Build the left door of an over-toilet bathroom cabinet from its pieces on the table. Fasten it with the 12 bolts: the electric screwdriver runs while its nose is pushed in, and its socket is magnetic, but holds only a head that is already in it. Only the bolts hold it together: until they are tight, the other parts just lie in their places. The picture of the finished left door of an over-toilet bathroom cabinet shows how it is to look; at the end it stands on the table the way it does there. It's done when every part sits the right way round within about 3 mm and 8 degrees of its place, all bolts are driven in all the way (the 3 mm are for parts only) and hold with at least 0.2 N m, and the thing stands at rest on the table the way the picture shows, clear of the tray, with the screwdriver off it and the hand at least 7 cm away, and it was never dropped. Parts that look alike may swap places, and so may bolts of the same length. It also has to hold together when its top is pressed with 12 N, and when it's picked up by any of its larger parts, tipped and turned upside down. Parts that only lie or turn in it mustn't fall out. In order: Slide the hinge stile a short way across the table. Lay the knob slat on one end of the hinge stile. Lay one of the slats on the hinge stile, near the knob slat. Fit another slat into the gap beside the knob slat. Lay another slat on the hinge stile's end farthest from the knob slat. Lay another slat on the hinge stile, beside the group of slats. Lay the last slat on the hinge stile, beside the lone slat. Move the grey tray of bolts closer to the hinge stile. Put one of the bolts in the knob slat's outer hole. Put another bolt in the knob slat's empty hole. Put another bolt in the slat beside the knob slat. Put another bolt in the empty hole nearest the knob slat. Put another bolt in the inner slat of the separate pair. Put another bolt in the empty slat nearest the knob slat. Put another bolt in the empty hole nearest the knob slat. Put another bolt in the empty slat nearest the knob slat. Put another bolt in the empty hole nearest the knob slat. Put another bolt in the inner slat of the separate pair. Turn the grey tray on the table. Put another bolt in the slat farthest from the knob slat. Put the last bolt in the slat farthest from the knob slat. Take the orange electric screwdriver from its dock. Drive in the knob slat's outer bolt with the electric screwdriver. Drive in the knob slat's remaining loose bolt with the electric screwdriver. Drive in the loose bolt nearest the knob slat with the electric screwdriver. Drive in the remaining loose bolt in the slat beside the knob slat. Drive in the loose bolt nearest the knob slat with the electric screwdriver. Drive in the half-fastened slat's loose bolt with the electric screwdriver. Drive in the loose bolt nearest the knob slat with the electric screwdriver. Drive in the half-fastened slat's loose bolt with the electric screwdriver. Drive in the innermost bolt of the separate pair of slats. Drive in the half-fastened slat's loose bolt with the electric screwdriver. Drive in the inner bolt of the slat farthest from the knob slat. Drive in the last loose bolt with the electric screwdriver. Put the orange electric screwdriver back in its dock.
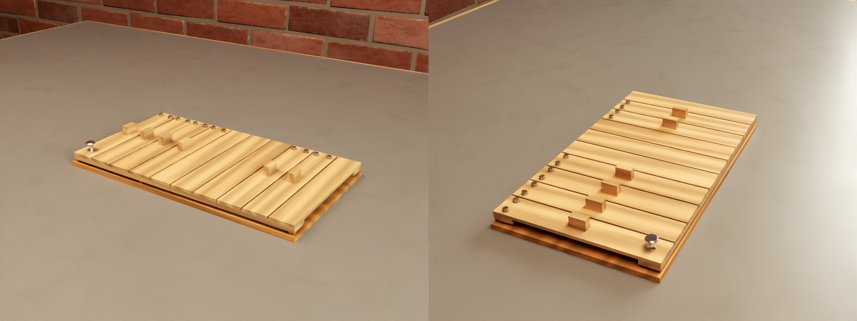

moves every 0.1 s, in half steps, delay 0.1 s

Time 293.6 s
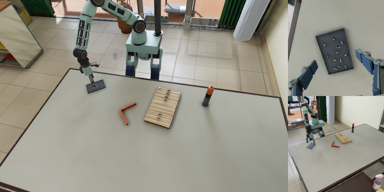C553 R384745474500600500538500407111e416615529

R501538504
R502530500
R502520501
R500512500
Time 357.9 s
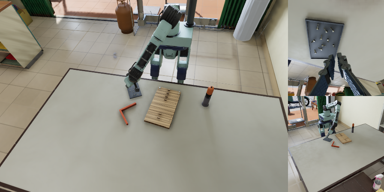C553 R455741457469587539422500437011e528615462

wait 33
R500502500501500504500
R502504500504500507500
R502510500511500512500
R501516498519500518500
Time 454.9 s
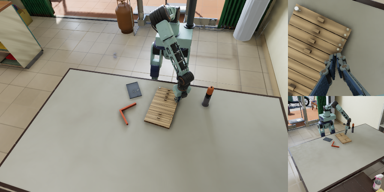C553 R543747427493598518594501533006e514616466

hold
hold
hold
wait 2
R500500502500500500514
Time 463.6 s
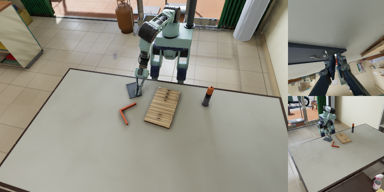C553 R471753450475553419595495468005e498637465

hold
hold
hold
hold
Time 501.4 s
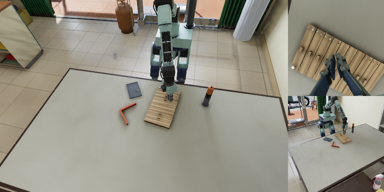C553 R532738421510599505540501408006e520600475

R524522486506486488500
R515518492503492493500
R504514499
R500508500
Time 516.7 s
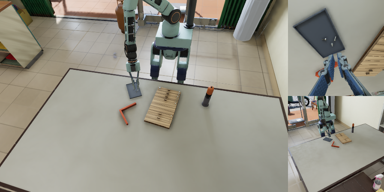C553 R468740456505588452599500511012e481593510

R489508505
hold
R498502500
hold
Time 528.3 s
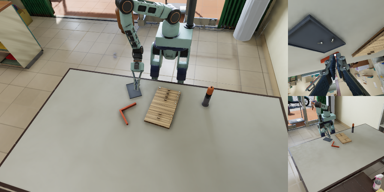C553 R470743456491559420599500489005e464615509

R551478437530516495500
R562486430536518494500
R569490424539522493500
R567494425541522490500
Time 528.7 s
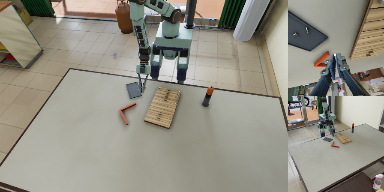C553 R482738442485576437597500477005e485599497

R566496423539522489500
R561498428534520488500
R563498426534520488500
R565500419536520486500
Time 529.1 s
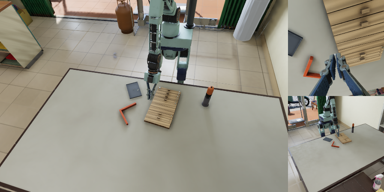C553 R497737426485592463593500462005e513591485

R568500412535522484500
R566500415535522482500
R564498421532520480500
R560502422530520481500
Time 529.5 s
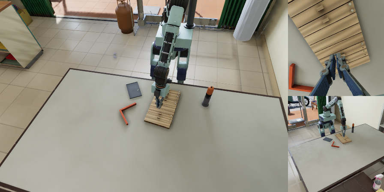C553 R512737407495599491585500447005e538601471

R554510430527518482500
R546518440522514480500
R534522451517512484500
R521522468510508489500
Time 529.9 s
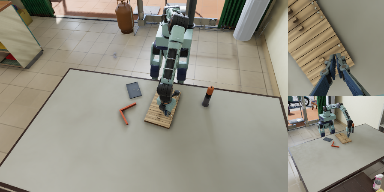C553 R523739393508599511578501437005e538624459

R513518485504506493500
R505512495
R500510498
hold
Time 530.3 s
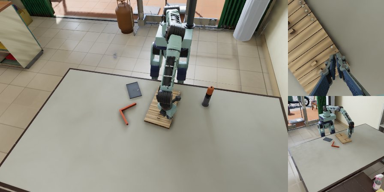C553 R526742389513598515575500434005e534636456

hold
hold
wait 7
R502502501
R505508505
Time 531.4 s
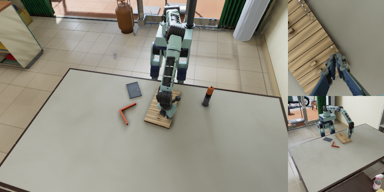C553 R526743389513598514575500434005e534636456

R506510507
R505510505
R505510503
R502510501
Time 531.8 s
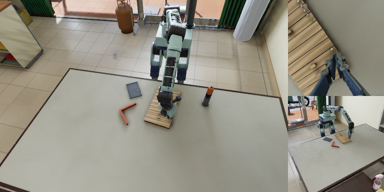C553 R527745390513598514575500434005e535636456

R500510502
R500510500
R500508500
hold
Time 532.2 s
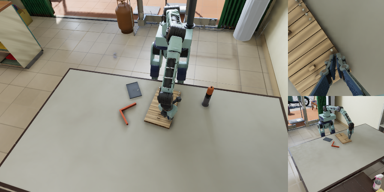C553 R527747391513598515575500434005e535637456

hold
hold
hold
hold
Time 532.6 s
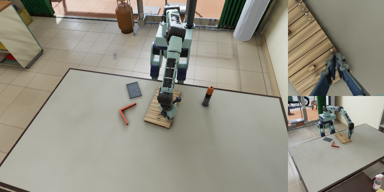C553 R527747391513598514575500434005e535637456

R500502500500500500514
R500502500500500500505
hold
hold
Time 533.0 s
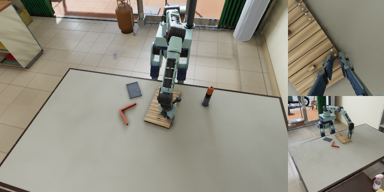C553 R527747391513598514575500434010e535637456

hold
hold
hold
hold
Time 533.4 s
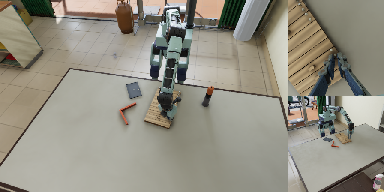C553 R527747391513598514575500434011e535637456

hold
hold
hold
hold
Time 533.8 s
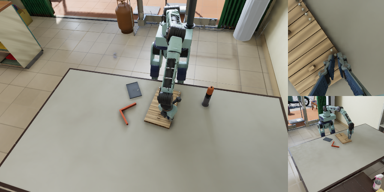C553 R527747391513598514575500434011e535637456

hold
hold
hold
hold
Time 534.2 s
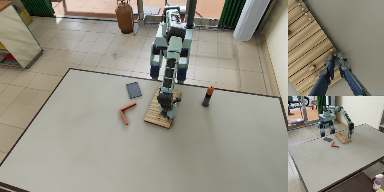C553 R527747391513598514575500434011e535637456

hold
hold
hold
hold
R500494500
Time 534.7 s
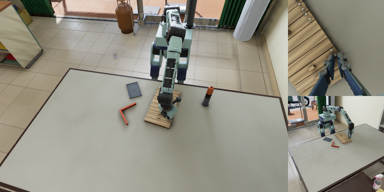C553 R527747391513598514575500434011e535637456

R500488500
R498478500
R495468503500498500500
R485462514500494500500
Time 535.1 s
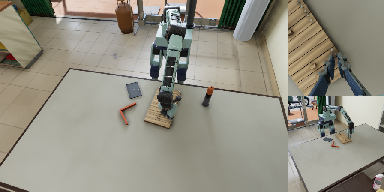C553 R527742391513598514576500435011e535633457

R475462526500488500500
R462470542499482502500
R453482556497478503540
R442492567497472503540
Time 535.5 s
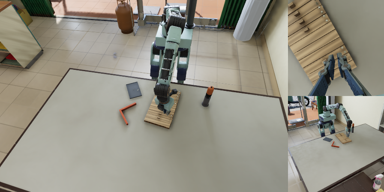C553 R520736398510598514582500443011e534625459

R431496576497468503540e484442528
R426498581495468503540
R425498583495468503540
R424500581497468503540
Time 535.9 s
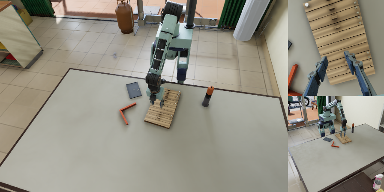C553 R505736415505599511593499464059e530611466

R424502581497468503540
R425500583494468501530
R425498583494468501500
R425498583496466501500
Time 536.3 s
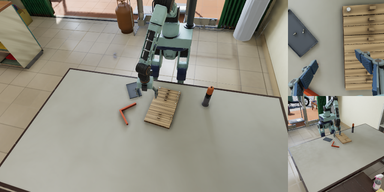C553 R488736433501600507599499487111e520601474

R428498580496468501500
R432498577496470501500
R436500577496470499500
R445508564496474499500
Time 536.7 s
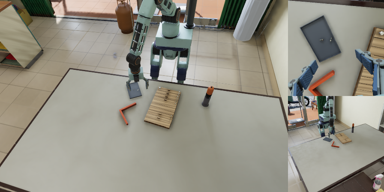C553 R470736453500600503599500515110e504593487

R456516551496480499500
R469520534498486500500
R480522519500492500500
R492520510
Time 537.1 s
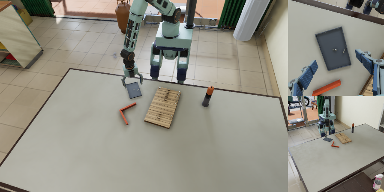C553 R463740461500600500596500527110e496594492

R495512505
R498504500
hold
R500502500
hold
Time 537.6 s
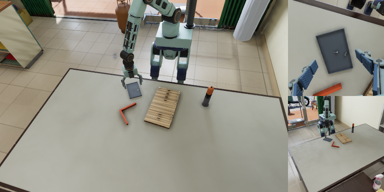C553 R462742462500600501596500527110e495596491

R500500500
hold
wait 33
R500504500
R500510500
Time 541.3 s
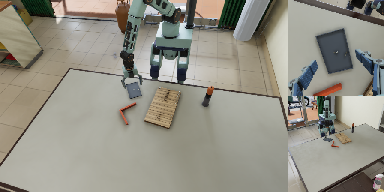C553 R462742462500600501596500527110e495596491

R500520500
R498526499
R498532499
R498536499
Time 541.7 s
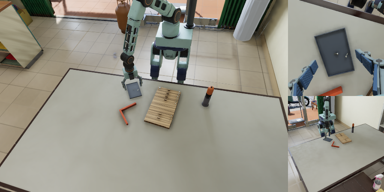C553 R462747461500600501596500527110e492600489

R500532500
R500522500
R498514500
R498508500498500500470
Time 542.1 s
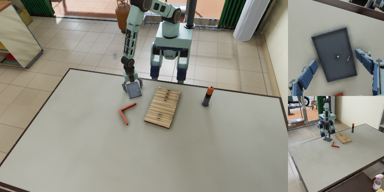C553 R462753461500600501596500527110e490604487

hold
R500502502
hold
R500500500
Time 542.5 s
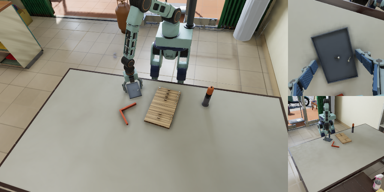C553 R462754462500600500596500527110e490604487

hold
hold
hold
hold
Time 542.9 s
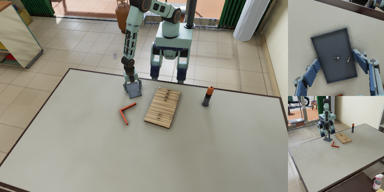C553 R462753462500600500596500527096e490604487

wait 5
R498498499
R498496499
R500492500500498502500
R498486500500496502500
